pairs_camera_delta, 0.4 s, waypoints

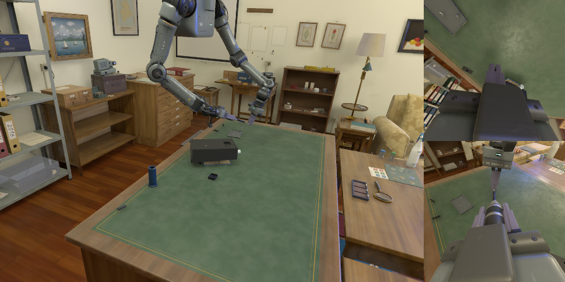R 120 -152 1668, 76 18 62, 59 19 -78, 37. L 262 -124 1782, -35 87 34, 48 48 -73, 2. Base. Camera 750, 5 -92 -40

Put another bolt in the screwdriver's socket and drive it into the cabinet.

R: position x=+0 y=+0 z=-1 rotation rx=+0.0 ry=+0.0 rz=+0.1 grip=-10 | L: position x=+0 y=+1 z=-2 rotation rx=-0.1 ry=+0.0 rz=+0.0 grip=-2 | base forward=+0 left=-1 turn_left=+0.0
